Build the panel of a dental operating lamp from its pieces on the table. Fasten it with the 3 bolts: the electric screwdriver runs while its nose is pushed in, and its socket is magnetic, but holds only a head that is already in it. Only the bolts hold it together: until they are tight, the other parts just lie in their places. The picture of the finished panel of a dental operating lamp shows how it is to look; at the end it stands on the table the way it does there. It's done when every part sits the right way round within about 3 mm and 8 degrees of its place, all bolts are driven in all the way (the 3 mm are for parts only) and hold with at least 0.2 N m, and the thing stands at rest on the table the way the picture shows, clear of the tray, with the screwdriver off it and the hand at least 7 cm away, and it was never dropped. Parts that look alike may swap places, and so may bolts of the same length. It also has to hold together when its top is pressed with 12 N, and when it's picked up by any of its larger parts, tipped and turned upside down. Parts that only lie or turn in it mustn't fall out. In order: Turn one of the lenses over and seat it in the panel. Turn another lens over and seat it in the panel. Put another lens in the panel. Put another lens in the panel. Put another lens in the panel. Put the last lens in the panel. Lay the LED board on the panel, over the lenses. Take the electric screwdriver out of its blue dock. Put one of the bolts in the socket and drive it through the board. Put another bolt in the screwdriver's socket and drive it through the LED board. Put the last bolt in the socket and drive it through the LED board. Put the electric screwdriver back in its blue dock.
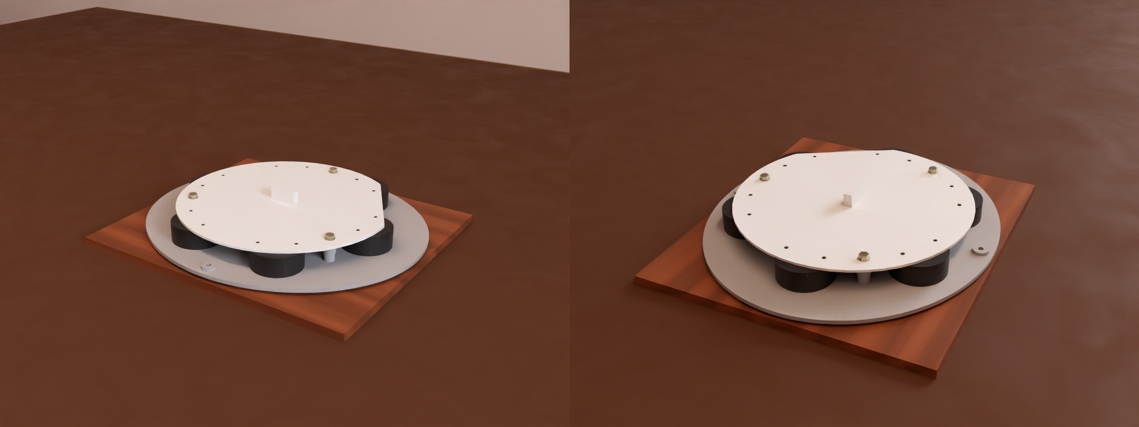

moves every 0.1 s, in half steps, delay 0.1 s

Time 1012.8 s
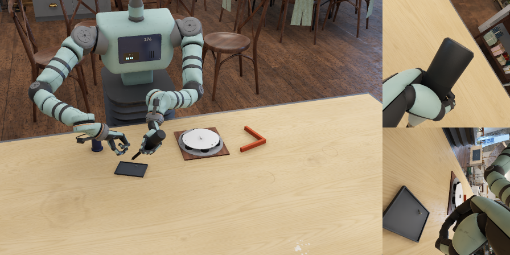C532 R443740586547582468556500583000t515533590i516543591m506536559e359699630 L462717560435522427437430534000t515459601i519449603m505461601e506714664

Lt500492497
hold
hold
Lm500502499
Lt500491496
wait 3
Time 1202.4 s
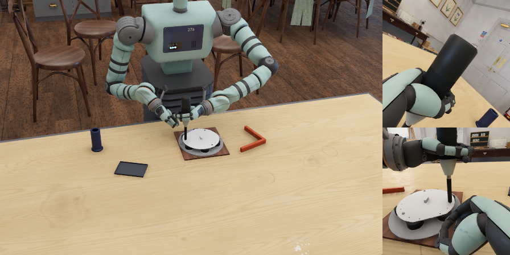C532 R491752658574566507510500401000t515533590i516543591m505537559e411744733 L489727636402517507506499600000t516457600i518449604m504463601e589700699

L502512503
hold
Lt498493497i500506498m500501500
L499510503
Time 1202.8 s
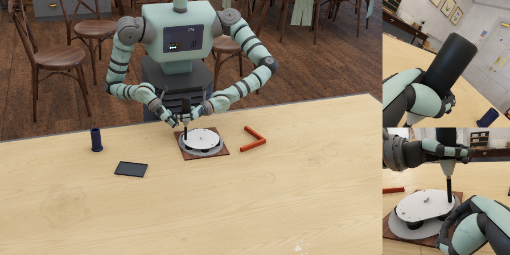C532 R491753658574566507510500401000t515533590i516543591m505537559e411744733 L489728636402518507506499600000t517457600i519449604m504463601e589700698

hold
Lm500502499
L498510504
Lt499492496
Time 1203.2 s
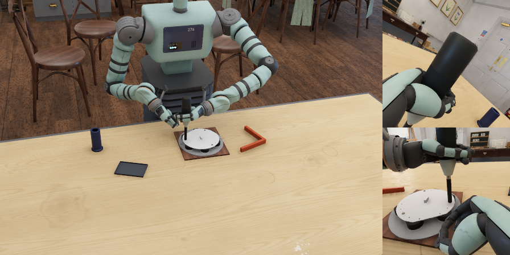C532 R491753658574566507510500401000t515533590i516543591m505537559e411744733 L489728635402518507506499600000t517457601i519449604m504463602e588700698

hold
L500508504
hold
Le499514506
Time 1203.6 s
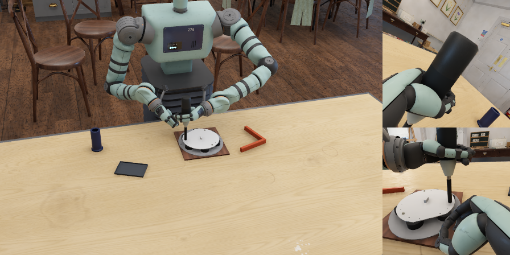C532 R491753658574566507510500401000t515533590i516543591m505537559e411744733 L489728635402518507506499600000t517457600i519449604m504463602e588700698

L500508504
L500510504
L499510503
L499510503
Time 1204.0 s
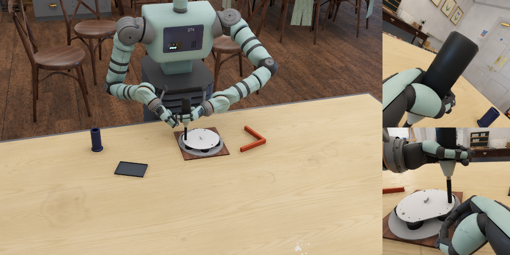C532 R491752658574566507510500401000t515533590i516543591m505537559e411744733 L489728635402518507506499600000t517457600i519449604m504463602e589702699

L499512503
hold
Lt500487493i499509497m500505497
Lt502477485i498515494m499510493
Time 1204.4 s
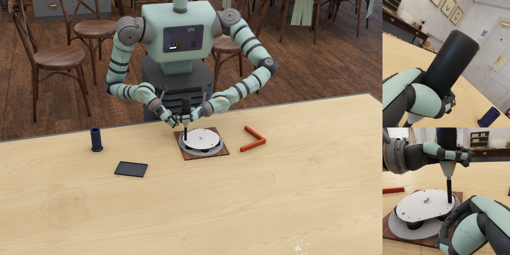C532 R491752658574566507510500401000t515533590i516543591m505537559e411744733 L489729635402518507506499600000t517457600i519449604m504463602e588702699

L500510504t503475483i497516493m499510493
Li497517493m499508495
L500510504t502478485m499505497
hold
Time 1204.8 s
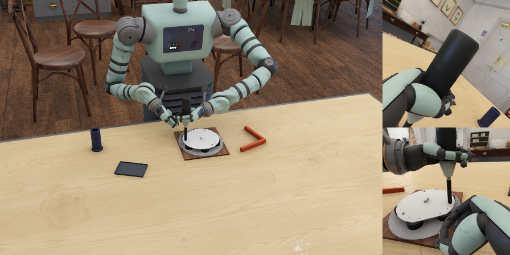C532 R491752658574566507510500401000t515533590i516543591m505537559e411744733 L489729635402518507506499600000t517454599i518449604m504466599e588702699

L500512504
hold
Li497515493m499506496
hold
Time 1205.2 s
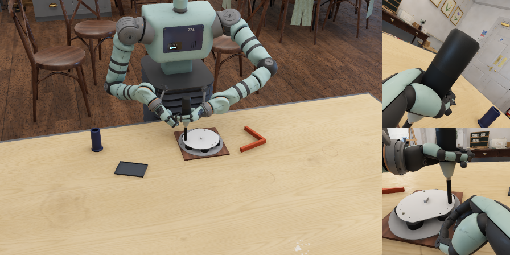C532 R491752658574566507510500401000t515533590i516543591m505537559e411744733 L489729636402518507506499600000t517454599i520450604m504466599e588702699

hold
Lt502478484
L500512504
Li499516493
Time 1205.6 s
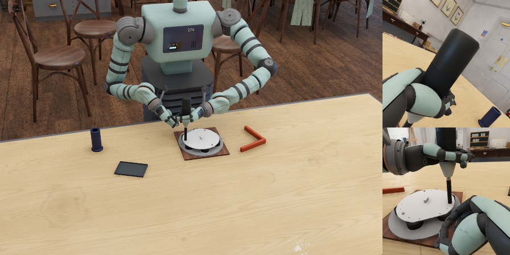C532 R491752658574566507510500401000t515533590i516543591m505537559e411744733 L489729635402518506506499600000t517454599i518450604m504467598e588702699

hold
Lt501478485
L502510503t501478485
hold
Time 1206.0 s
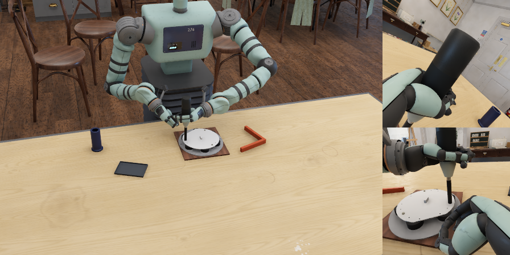C532 R491752658574566507510500401000t515533590i516543591m505537559e411744733 L489729635402518507506499600000t517454599i521450604m504467598e588702699

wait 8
L500512504
hold
hold
hold
R500498500
hold
R502498499t500501500i501498499 Lt501480487i496513494m500504498
R514500496t500505498i501495497 Lt500484491i497511496m500502500
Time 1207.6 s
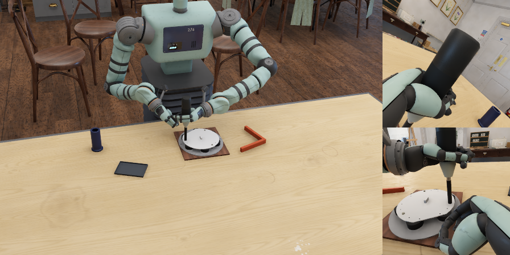C532 R491752658574566507510500401000t515533590i516543591m505537559e411744733 L489729635402518507507499600000t517454599i521450604m504467598e588702699

R527500495t501508496i502492495m500500498 Lt499487494i497509497m500501501
R539502490t501510495i502491494 Lt499489494i498508497m500500501
R544504487m500500497e535508476 Lt499490495i498508497
R549502488t501510494i502490493e524506466 Lt499491496i499507498e498508504
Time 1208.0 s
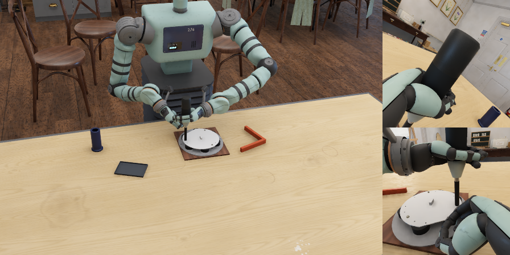C532 R498753656574566508510500401000t515534590i516542592m506537557e416746731 L489729635402518507507499600000t516455599i519449604m504464601e588702699

R548500489t501510494m500500498e517504459 Lm500501500
R548500489m500500498e517502459 Lt499492497i499507498
R545500489m500500498e517500459
R531502493t501511494m500500498e509498469 L501510502t498492497i499506498m500501499
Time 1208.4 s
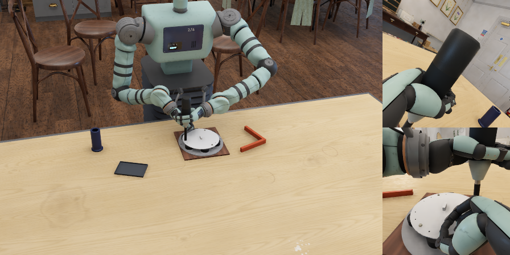C532 R509754653574566507510500401000t515534590i516542592m506537555e421747723 L489729636402518507507499600000t517456600i520449604m504463602e588703699

R516506495m500501498 L499508503
R506508499e498498489 L500506504
R500506500 L500504504
R498506501 Lt499492496
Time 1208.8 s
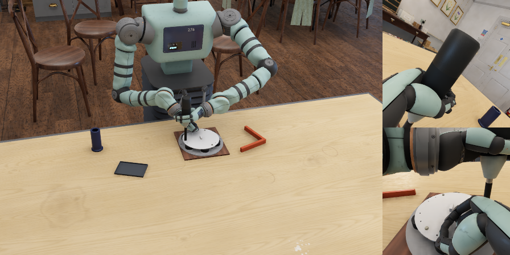C532 R512756653574567507510500401000t515534590i516543592m506538553e422746718 L489729635402518507506498600000t516457601i520449604m504463601e588703699

R501508502 L499502503
R501506502 L500500504
R500502500 L500496504
R498502501 L499494503t499493497
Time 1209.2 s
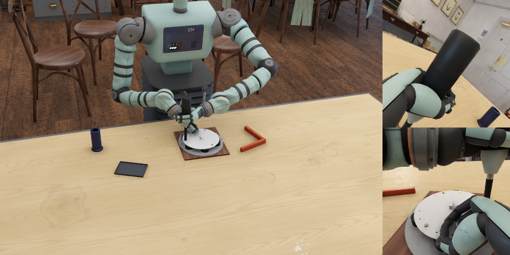C532 R512757653575566507510500401000t515535590i517542591m506538553e421746718 L489729636402517507506498600000t516456600i520449604m504463601e588703700

L499490503
L499484503
L499478503t500493497
R498498501 L499468503
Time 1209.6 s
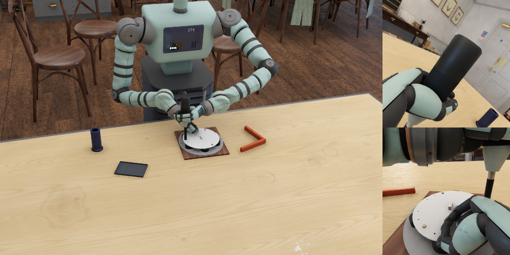C532 R512757652575566508510500401000t514538588i517540590m506538552e421746719 L489727635402516507506498600000t517462602i520448604m504462601e589703700

R499494503t503506499 L500462504t498486495m500502500
R501484502t503497504i500502501m500499502 L502462503
R501474502t502495505i499504502m500499505 L499468503t500491496
R501476502i499506503m500499506
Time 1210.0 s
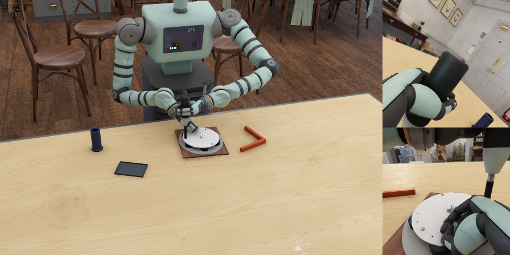C532 R512755652574566507510500400000t512542585i517537589m506537553e422746718 L489720636401516507506498600000t515459601i520450604m505462601e590704701

R499480503t502495505m500500506 L499492503t501490496i499504499m500503499
Rm500500505
R499494503 Lm500503498
hold
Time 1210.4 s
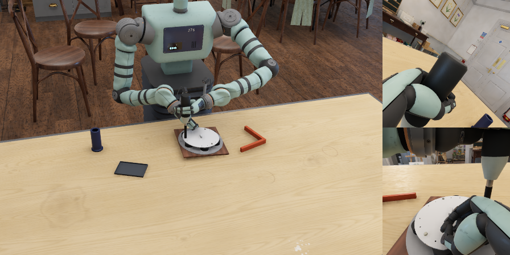C532 R512752652574566507510500400000t512542586i517539590m506537561e422746718 L489719635401516507506498600000t515460602i519450604m505463602e590704701

Lt502489495
Rm500500501
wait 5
Lt502490496m499503498
Lm499504498
hold
Lm499503499
Lt502489495
hold
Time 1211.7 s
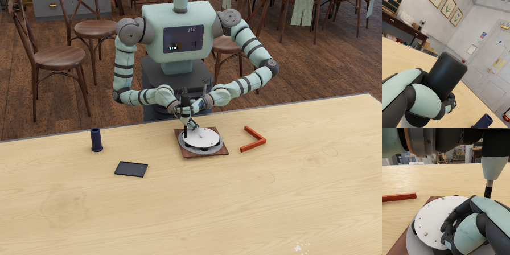C532 R512752652574566508510500401000t512542586i517539590m506537562e422746718 L489719635401516507506498600000t516460602i519450604m505463601e590704701

Lt503489495m500502499
hold
hold
hold
Lt503490496
hold
hold
hold
hold
hold
Lt504489495
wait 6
Lm500503498
hold
hold
Lm500502499
hold
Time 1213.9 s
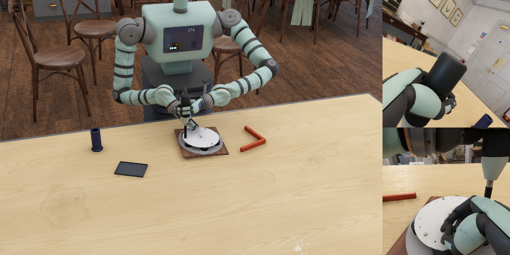C532 R512752652574566508510500401000t512542586i517539590m506537562e422746718 L489719635401516507506498600000t516459601i519450604m504464600e590704701

hold
Lm501501500
hold
Lm500502499
Lt503490496m499504498
hold
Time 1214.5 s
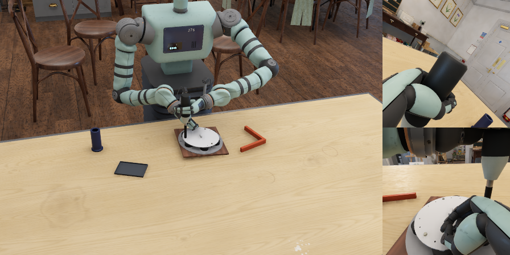C532 R512752652574566508510500401000t512542586i517539590m506537562e422746718 L489719635401516507506498600000t517459601i519450604m505463601e590704701

Lm500502499
Lm501501500
hold
Lm500502499
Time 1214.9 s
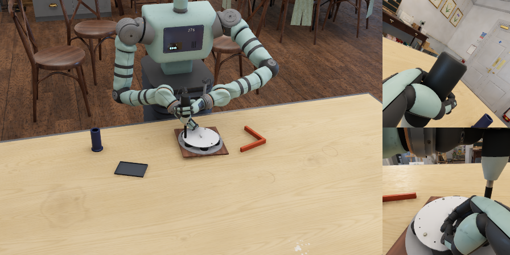C532 R512752652574566508510500401000t512542586i517539590m506537562e422746718 L489719635401516507506498600000t516460602i519450604m504464601e590704701

Lm499504497
hold
Lm500503498
Lt503489495
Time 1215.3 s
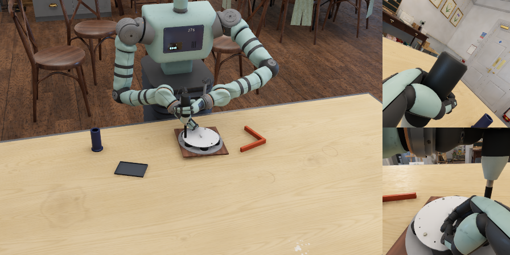C532 R512752652574566508510500401000t512542586i517539590m506537562e422746718 L489719635401516507506498600000t517460602i519450604m505464600e590704701

Lm499503499
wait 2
Lm499504498
hold
Lm499503498
Lm500502499
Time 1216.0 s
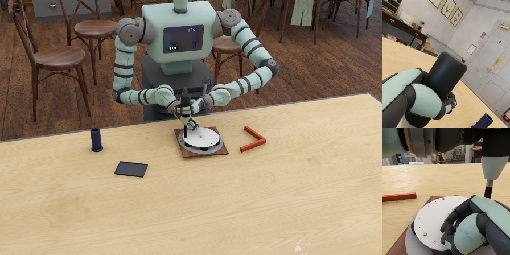C532 R512752652574566508510500401000t512542586i517539590m506537562e422746718 L489719635401516507506498600000t517459601i519450604m505464600e590704701

hold
Li500504499m499503498
hold
hold
Lm499503499
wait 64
Lm499503499
hold
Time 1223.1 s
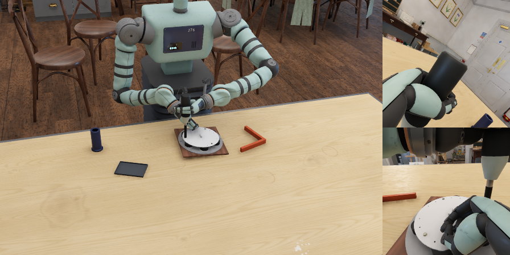C532 R512752652574566508510500401000t512542586i517539590m506537562e422746718 L489719635401516507506498600000t517459601i520450604m505464601e590704701

hold
Lm500502499
hold
hold
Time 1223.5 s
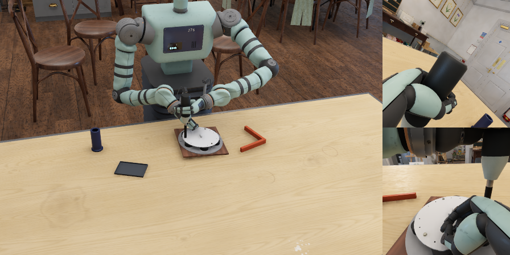C532 R512752652574566508510500401000t512542586i517539590m506537562e422746718 L489719635401516507506498600000t517459601i520450604m505464601e590704701

Lm499504498
hold
hold
Lm500501500
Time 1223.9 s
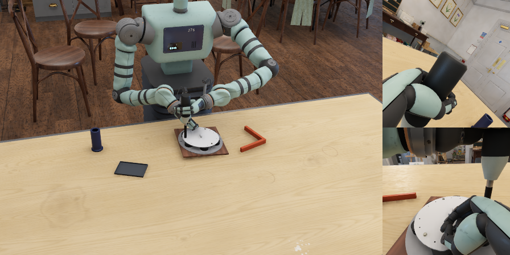C532 R512752652574566508510500401000t512542586i517539590m506537562e422746718 L489719635401516507506498600000t517459601i520450604m504464601e590704701

Lm500500501
hold
Lm500502499
Lm500503498
hold
hold
hold
hold
hold
hold
Lt502490496
hold
hold
Lt503490496
hold
hold
hold
hold
hold
hold
Lm500503498
hold
hold
Lm500501499
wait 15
Lm500501500
hold
hold
hold
hold
L498496504
L498498504
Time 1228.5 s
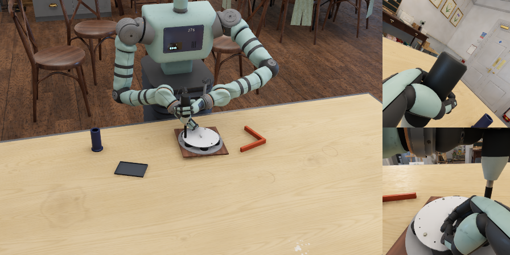C532 R512752652574566508510500401000t512542586i517539590m506537562e422746718 L489719635401516507506498600000t517460602i520450604m504463601e590704701

L499500503
L499500503
L499500503
hold
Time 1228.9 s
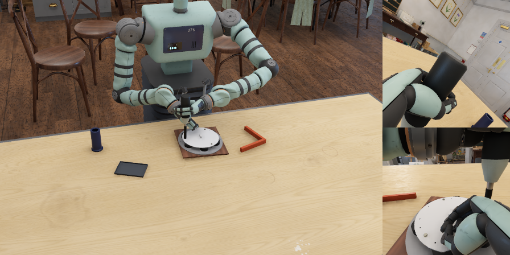C532 R512752652574566508510500401000t512542586i517539590m506537562e422746718 L489720635401516507506498600000t517460602i520450604m504463601e590704701

L499498503
L499498503m500502499
L499498503
hold
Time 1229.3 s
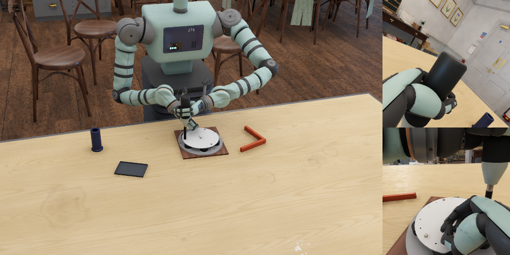C532 R512752652574566508510500401000t512542586i517539590m506537562e422746718 L489721635401516507506498600000t517460602i520450604m504463601e590704701

Lm501502499
hold
hold
Lm499504498
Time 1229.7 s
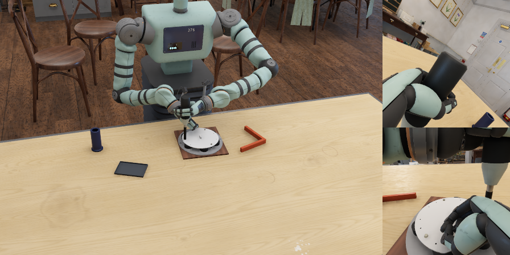C532 R512752652574566508510500401000t512542586i517539590m506537562e422746718 L489721635401516507506498600000t517460602i520450604m505463601e590704701

Lm499505497
hold
Lm499503498
Lm500502499
hold
Lm499503498
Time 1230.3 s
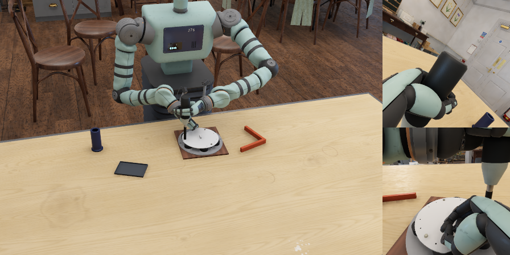C532 R512752652574566508510500401000t512542586i517539590m506537562e422746718 L489721635401516507506498600000t518459601i520450604m505464601e590704701

hold
hold
Lm499503499
hold
hold
Lt502489495
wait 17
Lm499503499
hold
hold
hold
hold
hold
hold
hold
hold
hold
hold
Lm499504498
hold
Lm499503498
Lm500502499
hold
